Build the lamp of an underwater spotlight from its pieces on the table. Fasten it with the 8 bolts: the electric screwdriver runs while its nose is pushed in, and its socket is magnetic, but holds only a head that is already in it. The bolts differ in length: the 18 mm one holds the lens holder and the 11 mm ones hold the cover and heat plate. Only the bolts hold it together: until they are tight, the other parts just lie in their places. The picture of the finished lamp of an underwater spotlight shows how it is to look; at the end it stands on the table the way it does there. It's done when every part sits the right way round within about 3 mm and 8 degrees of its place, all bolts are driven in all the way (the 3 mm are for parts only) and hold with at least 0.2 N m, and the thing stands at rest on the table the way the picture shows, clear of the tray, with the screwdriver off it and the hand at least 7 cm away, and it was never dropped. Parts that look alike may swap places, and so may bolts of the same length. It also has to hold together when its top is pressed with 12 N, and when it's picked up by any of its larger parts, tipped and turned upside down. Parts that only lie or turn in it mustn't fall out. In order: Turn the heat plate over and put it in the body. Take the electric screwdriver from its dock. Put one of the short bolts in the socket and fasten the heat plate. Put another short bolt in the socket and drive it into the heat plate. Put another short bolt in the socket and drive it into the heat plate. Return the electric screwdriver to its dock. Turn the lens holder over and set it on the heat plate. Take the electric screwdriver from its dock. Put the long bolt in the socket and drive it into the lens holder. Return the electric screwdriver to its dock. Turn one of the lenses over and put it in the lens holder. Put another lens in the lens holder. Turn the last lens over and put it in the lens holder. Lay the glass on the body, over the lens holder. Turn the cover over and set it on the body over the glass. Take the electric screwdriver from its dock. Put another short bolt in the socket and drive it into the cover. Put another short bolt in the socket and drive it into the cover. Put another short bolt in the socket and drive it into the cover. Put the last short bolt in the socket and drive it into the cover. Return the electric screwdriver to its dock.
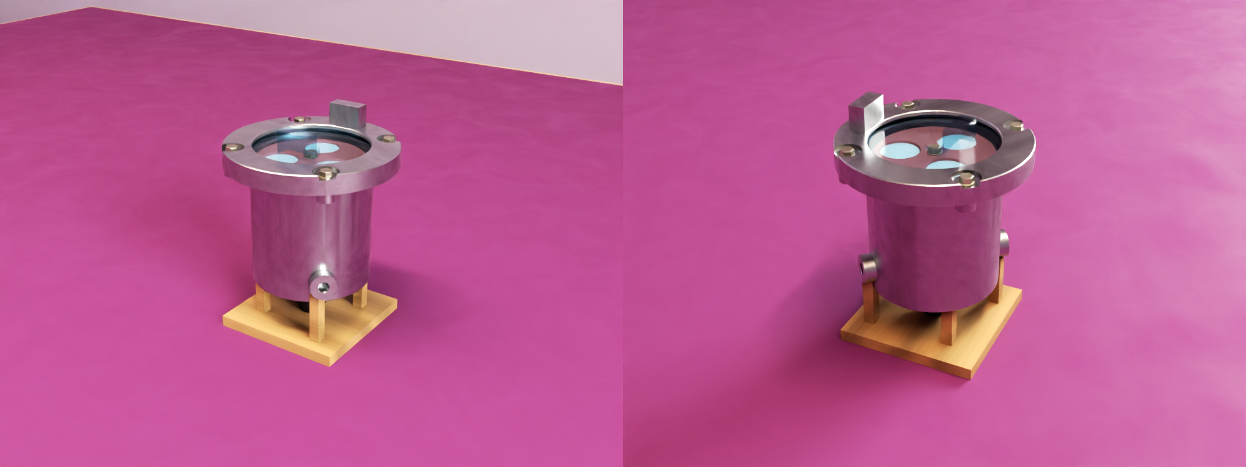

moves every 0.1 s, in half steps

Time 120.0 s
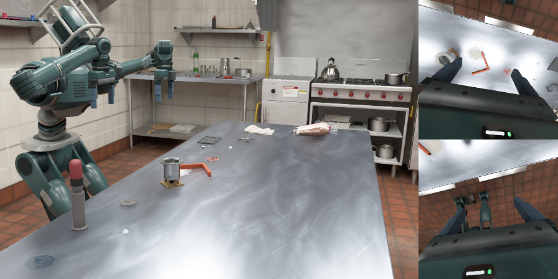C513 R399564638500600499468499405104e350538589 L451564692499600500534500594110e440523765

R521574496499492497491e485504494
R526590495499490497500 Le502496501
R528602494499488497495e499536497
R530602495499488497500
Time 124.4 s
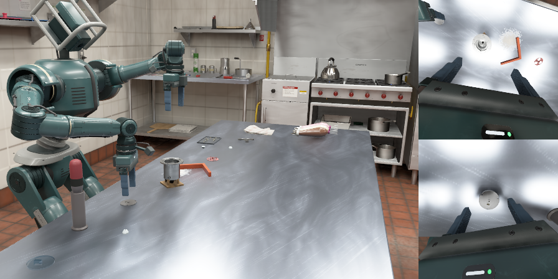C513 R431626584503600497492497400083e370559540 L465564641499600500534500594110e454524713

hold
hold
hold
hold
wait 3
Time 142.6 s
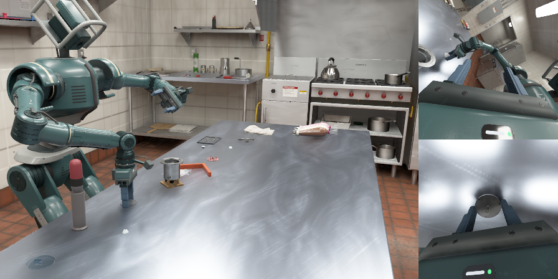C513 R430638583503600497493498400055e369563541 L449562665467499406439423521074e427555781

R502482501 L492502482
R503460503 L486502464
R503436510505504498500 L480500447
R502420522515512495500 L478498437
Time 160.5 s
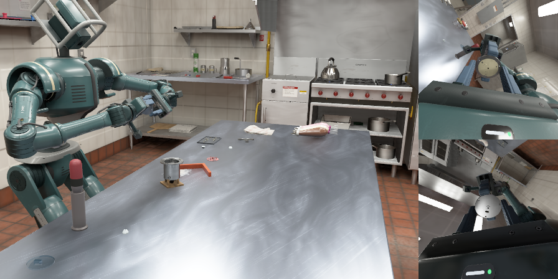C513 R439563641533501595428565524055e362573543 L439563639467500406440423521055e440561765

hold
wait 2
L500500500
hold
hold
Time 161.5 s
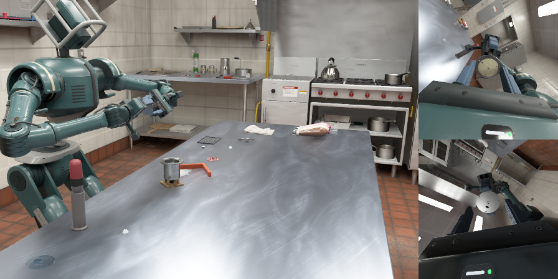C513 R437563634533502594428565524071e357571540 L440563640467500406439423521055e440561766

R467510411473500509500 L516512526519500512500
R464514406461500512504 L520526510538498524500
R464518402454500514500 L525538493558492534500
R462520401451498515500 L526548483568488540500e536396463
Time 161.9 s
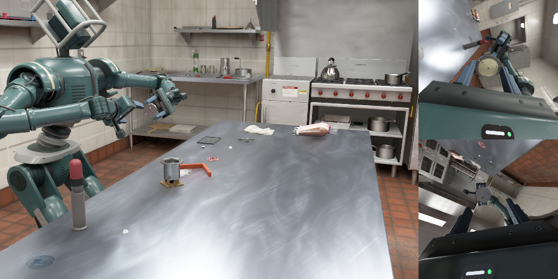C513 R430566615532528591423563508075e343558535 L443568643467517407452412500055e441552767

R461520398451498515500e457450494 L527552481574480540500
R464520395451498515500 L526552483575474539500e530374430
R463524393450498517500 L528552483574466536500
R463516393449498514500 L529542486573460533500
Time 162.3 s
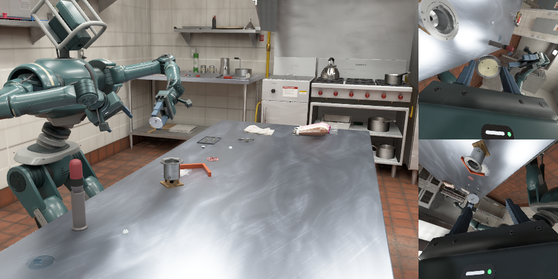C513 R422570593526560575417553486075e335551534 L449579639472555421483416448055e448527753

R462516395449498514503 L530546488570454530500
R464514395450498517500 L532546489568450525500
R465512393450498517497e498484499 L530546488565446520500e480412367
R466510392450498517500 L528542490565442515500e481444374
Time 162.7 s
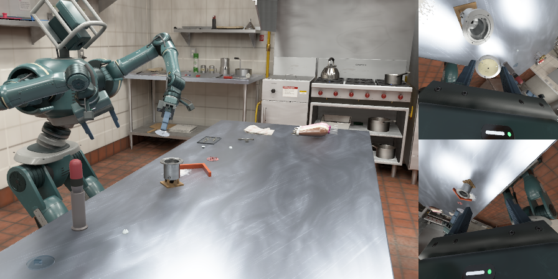C513 R414573571517585549412536469075e333547535 L455589637482583448521452415055e446505727

R464510391450498517500 L528540490564438508500e485474382
R464512391450496517500 L528540490559436502500e488498390
R465510393453496516500 L526540489555436498500e491516397
R468510401455498514500 L525540493550440494500e498532409
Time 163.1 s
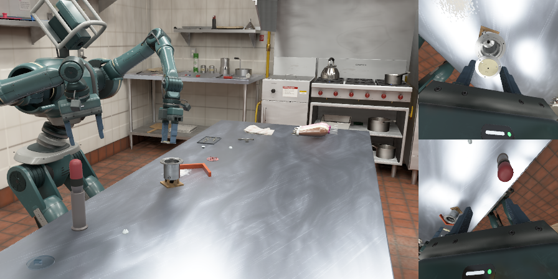C513 R406575549506598518410513459075e332545535 L461598635494598483561490421055e444503704

R477518424465498512504 L517546494535458493500e506542436
R485528451477498508500 L510552497517478494500e513546467
R492530477488498504500 L503546499
R497526492 L500534500500498500500e513528499
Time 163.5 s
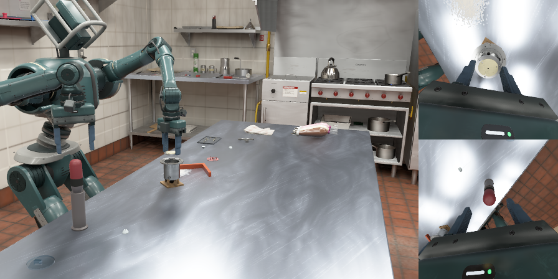C513 R403580537500600500410500456079e330545535 L463608634499600500575500434055e445512695

R498518499 L500518500
hold
hold
R500498500500500500503
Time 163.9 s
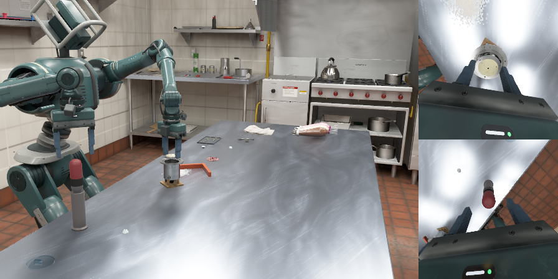C513 R402582537500600499410500456079e329545535 L463610634499600500575500434055e447514695

hold
R500500500500500500495
R500500500
hold
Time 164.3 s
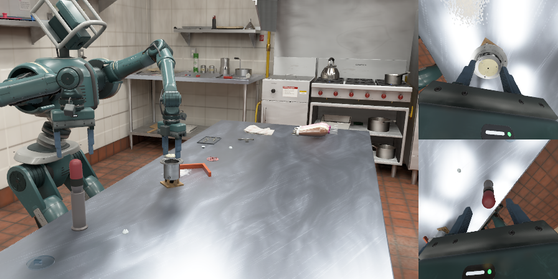C513 R402582537500600499410500456076e329545535 L463610634499600500575500434055e447514695

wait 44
L500504500
L501508498e507514505
L501510498
L503510499e510518506
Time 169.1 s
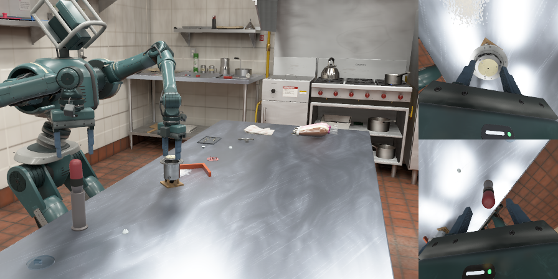C513 R402582537500600499410500456076e330546535 L463611634499600500575500434055e448516695

L500510500500502500500
L499510502e510518508
L500508500
L500506500e508514507
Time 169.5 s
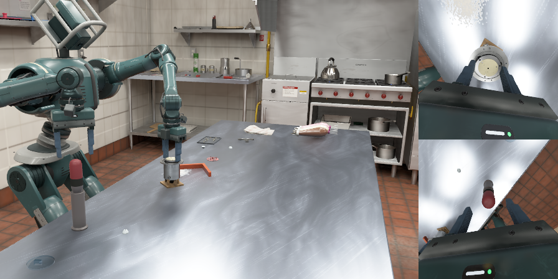C513 R402582537500600499410500456076e330546535 L464613634499600500575500434055e449519696

L500504500
L500504500e507514509
L500504500
L500506500e508516507
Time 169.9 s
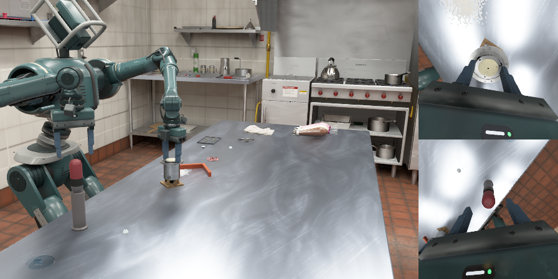C513 R402582537500600499410500456076e330546535 L464614634499600499575500434055e451521698

R500500500 L500500500e500498500
hold
hold
hold
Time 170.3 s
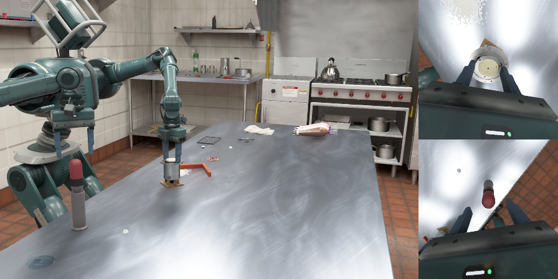C513 R402582537500600499410500456076e329545535 L464614634499600500575500434055e451521698

hold
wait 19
L500500500500500500514
L500500500500500500506
hold
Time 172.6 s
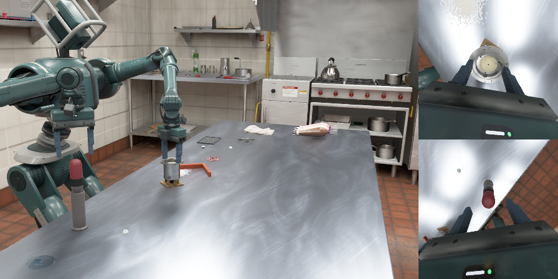C513 R402582537500600499410500456076e329545535 L463614634499600500575500434068e451521698

hold
hold
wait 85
L500492500
L500474500
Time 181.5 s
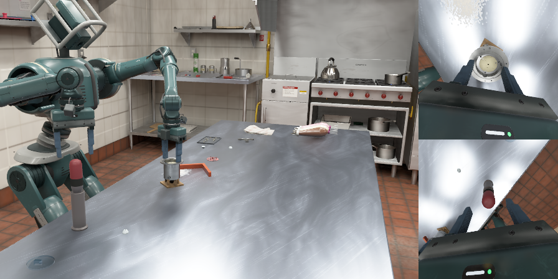C513 R402582537500600499410500456076e329545535 L464613634499600500575500434061e451521698

L500456506500504500500
L498444521500512500500
L497446546500524500500
L494460575500538500500
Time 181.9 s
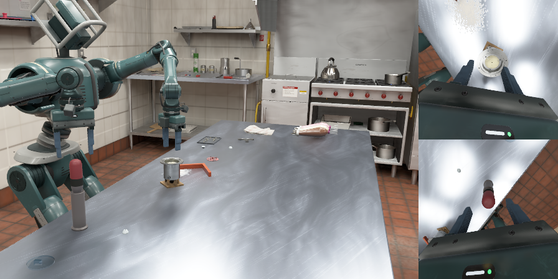C513 R402582537500600499410500456076e329545535 L463602641499600499566500425061e450514705

L491470593500548500500
L489470603500552500500
R500500500 L489468603502552501500
L492468600502552501500
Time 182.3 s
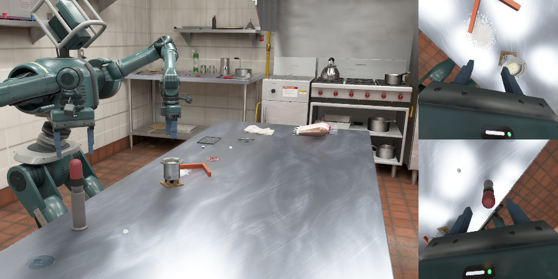C513 R402582537500600499410500456076e329545535 L461596659500600499538499408061e449510726

L495470599502552501500
L496474597502552501500e477520611
L493476598502552501500
L495476599502552501500
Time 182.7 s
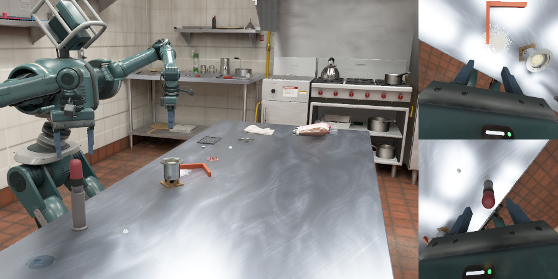C513 R402582537500600499410500456076e329546535 L460590682499600500497500400061e444512750

L494474597502552501500
L492474596502552501500e454546600
L494476586500546500500
L494480573502538501500
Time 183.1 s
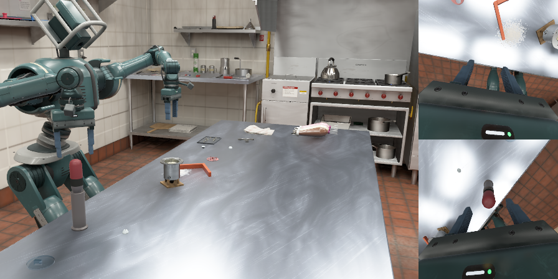C513 R402582537500600499410500456076e329546535 L458584701500600499462499408061e434521770

L494484553502528501500
L496490533502518501500
L499496519502510501500
hold
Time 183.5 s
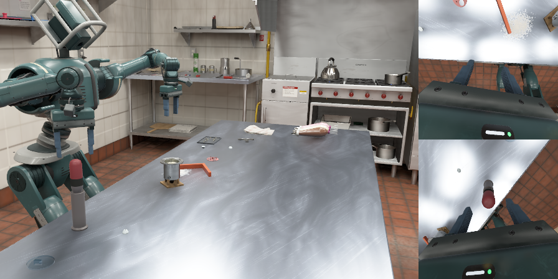C513 R402582537500600499410500456076e329546535 L457583707499600500451500413061e428525777

hold
hold
L500500500
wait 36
R500500500500500500494
R500502500
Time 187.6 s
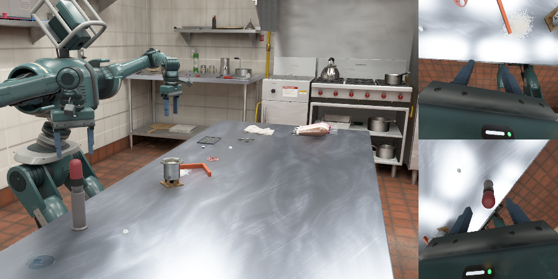C513 R402582537500600499410500456075e329546535 L457583707499600500451500413061e429525777

R499508502500500500483
R499514502
R499520502
R499538502
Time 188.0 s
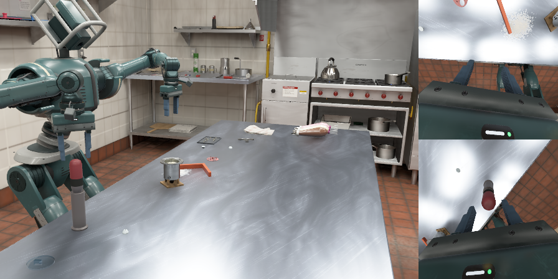C513 R402585537500600499410500456058e329546535 L457583707499600500451500413061e429525777

R500560500
R502572501
R502576501
R500562500
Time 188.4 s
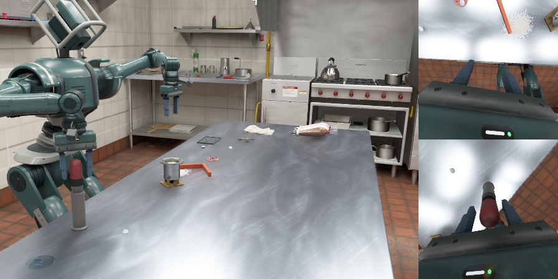C513 R403598537500600499410499456058e327547535 L457583707499600500451500413061e429525777

R500546500
R500526500
hold
hold
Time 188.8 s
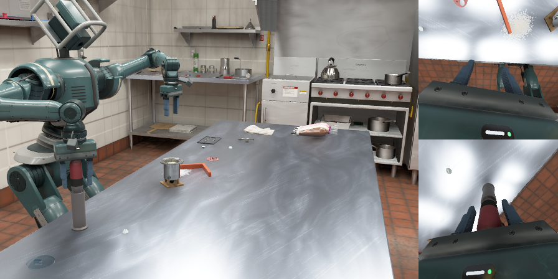C513 R402605537500600499410500456058e327548535 L457583707499600500451500413061e429525777

R500498500500500500460
R500500500500500500460
R500500500500500500460
R500500500500500500460
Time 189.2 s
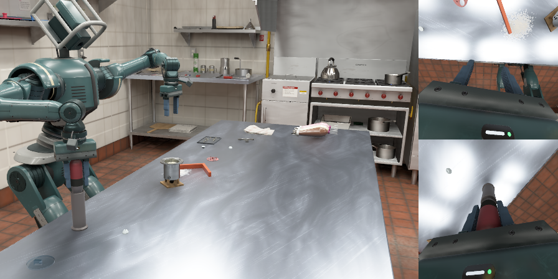C513 R402605537500600499410499456036e327548535 L457583707499600500451500413061e429525777

R502500501500500500462
hold
hold
hold
hold
hold
hold
hold
R504500501
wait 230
R504498501 L501502503500500500497
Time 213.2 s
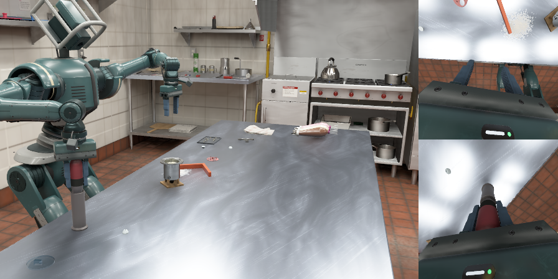C513 R402605537499600499410499456036e327548535 L457583707499600500451500413061e429525777

R504482501 L506510513500496500507
R504462501 L512522529500492500494
R501432503 L523536550500488500500
R499410502 L532548566500484500493
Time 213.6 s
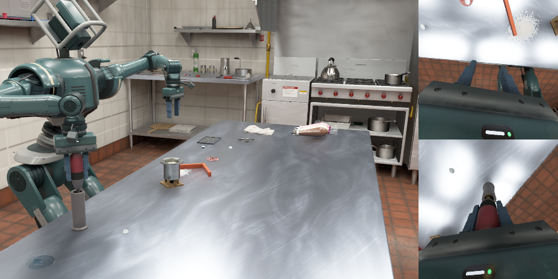C513 R403598537500600499410500456036e327547535 L460587713499600500456500410052e426529780

R498398499 L538556578500480500500
R500398500 L539560580500478500494
R499404502 L540560583500478500500
R501416507 L538558582501480498493
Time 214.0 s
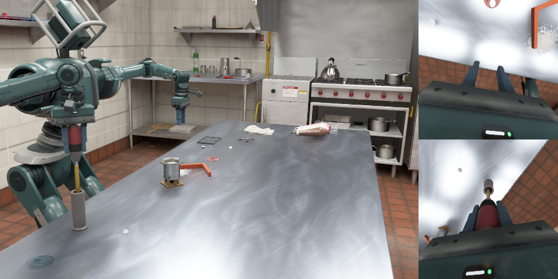C513 R402577537500600499410500456036e331546535 L468599729499600500470499405039e419538786

R507444531500506500500 L540558583501480498500
R516472558500512500500 L541558581501480498494
R519488581500516500500e536496497 L540558583500480500500
R523490593500520500500 L540558583500480500494e495514502
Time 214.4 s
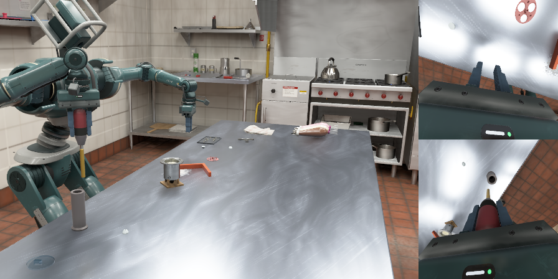C513 R405569548500600499407500463036e338545534 L477611746499600499484499401026e415542789

R525492600500520500500e554492500 L540556583501480498500
R524494596502518501500e553480502 L538554578501480498495e508510497
R522492586502516501500e544466503 L533544567501482498500
R515496571500514500500 L525542557500484500500
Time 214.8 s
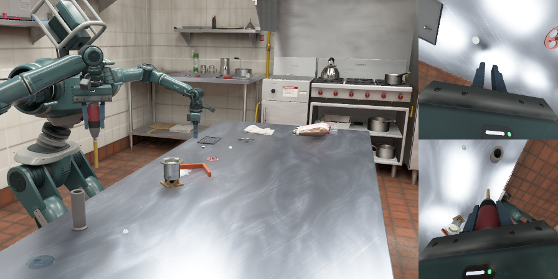C513 R410568568500600499403499476036e349542534 L484623763499600499498499400015e416544788

R511494548501510498500 L519524538501490498500
R506502528503506499500 L512518524501494498500
R504502512502504501500 L506508511
L503504503500498500503
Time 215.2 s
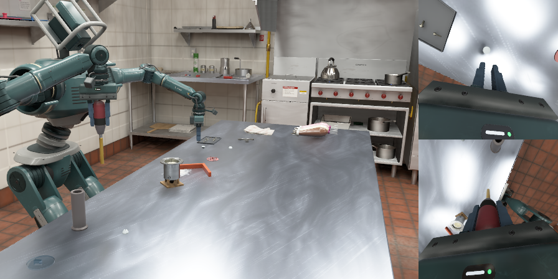C513 R412568575500600500402500481036e354541535 L487627769500600499504499400015e418544787

R500498500
L500500500
L498498499500500500496
hold
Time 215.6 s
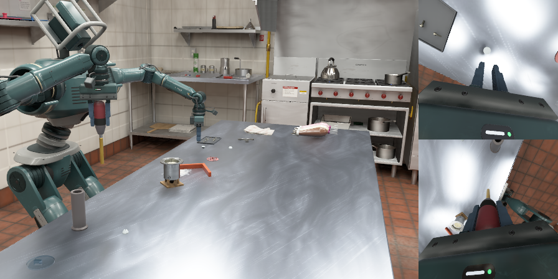C513 R412568575500600500402500481036e354541535 L487627769500600499504499400018e418544787

L500500500
hold
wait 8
B500502500
B500507500
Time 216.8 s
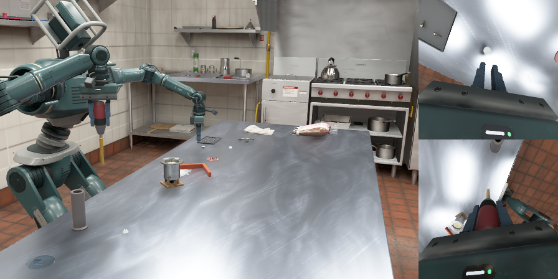C513 R412568575500600500402500481036e354541535 L487627769500600499504499400014e418544787

B500513500
B500519500
B500524500
B500528500
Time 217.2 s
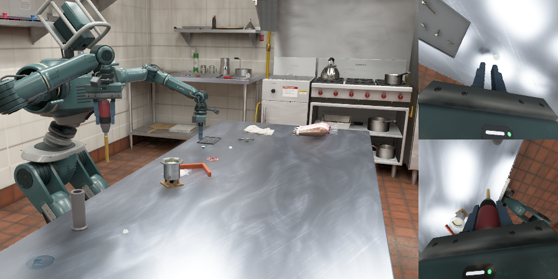C513 R414568583500600500402500481036e356541542 L490627777500600499504499400014e421544794

B500532500
B500535500
B500536500
B500537500
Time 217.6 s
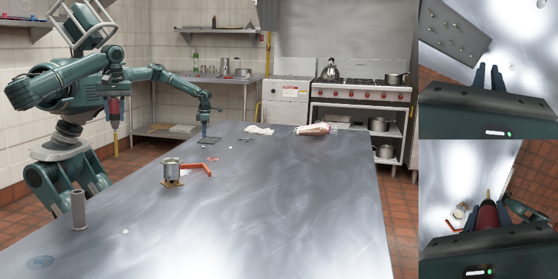C513 R419568597500600500402500481036e361541555 L495627791500600499504499400014e426544807

B500537500
B500536500
B500534500
B500532500
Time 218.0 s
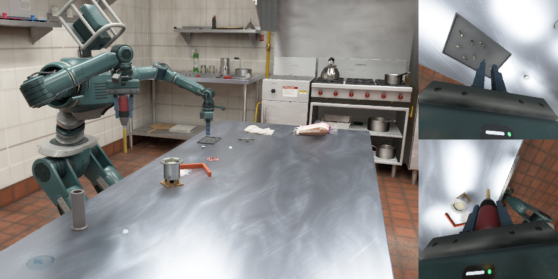C513 R424568611500600500402500481036e366541570 L500627805500600499504499400014e431544822

B500529500
B501524500
B501519500
B500514500
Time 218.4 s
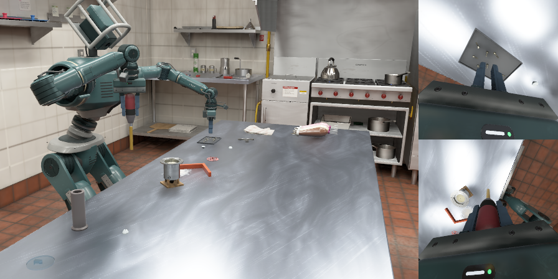C513 R428568620500600499402500481036e370541580 L503627814500600499504499400014e434544832

B499508500
hold
hold
hold
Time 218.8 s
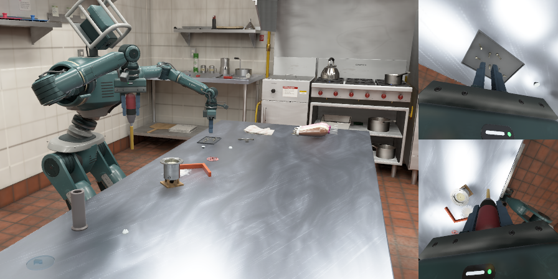C513 R428568621500600500402500481036e370541582 L504627815500600499504499400014e435544834

hold
hold
hold
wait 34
R509500506500496500500 L500506500
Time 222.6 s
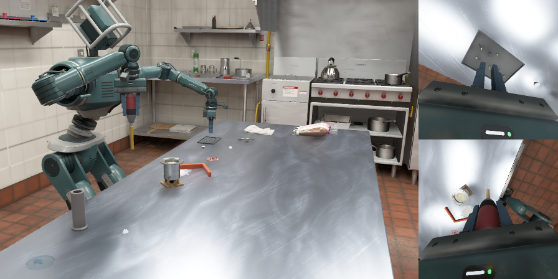C513 R428568622500600500402500481036e370541582 L504627816500600499504499400014e435544834

R520502514500490500500e520488504 L501518503
R541504527500482500500e539476509 L501526503e509504495
R562506540500474500500e561472516 L502524501
R576510548500468500500 L502516501e503508497
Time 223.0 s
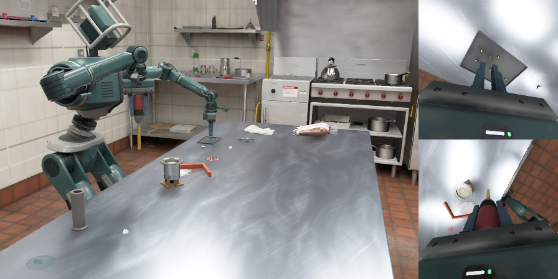C513 R434569625500600500404500472036e378538584 L504631816500600499504499400014e436544833

R581510552500466500500e586488532
R582512554501464498500e582478537
R581508556499464497500 Le500498500
R582510554499464497500e578488546
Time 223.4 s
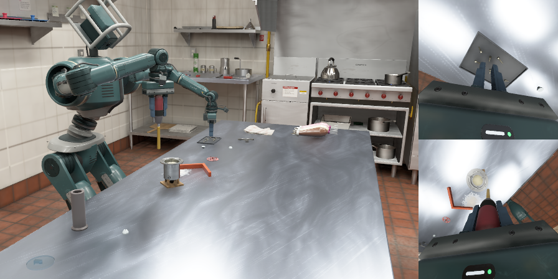C513 R453572638500600499416499446036e396534591 L504632816500600499504499400014e437544833

R583510551500464500500
R579506549501464498500
R571512550501466498500
R552522538501476498500
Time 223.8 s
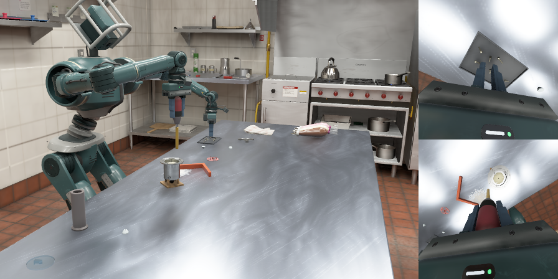C513 R469574648500600499432499427036e411534602 L504632816500600499504499400014e437544833

R532532522500486500500
R514536508
R506530502
R500518500
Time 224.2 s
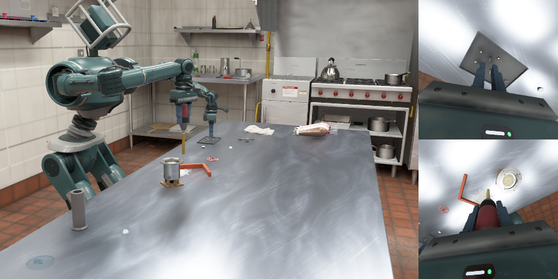C513 R474581651500600499437499422036e415537606 L504632816500600499504499400014e437544833

R498506499
hold
hold
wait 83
L500502500500500500497
